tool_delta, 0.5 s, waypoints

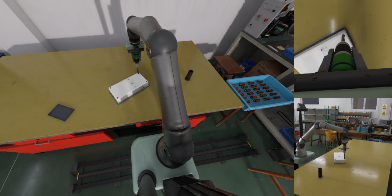R -77 452 650, 0 100 0, 97 0 26, 37. Base. Camera 643, 0 83 55, 100 0 0

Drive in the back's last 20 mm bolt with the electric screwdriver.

R500501514500500500464 B500500500
